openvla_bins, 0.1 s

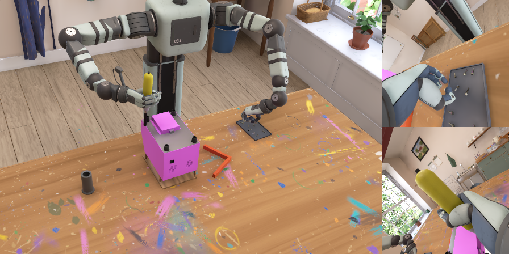R -118 -121 1565, 94 -19 29, 35 60 -72, 0, tips 13 38 101, 18 42 105, 6 39 103, -10 37 100. L 263 -20 1938, -12 76 63, 95 26 -14, 4, tips 15 -27 90, 15 -51 91, 5 -36 62, -9 -34 55. Base. Camera 1218, 7 -77 -63

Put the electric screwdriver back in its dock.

128 128 128 128 128 128 0 128 128 128 128 128 128 128 128 128 128 128 128 128 128 128 128 128 128 10 128 128 128 128 128 128 128 128 128 128 128 128 128 128 128
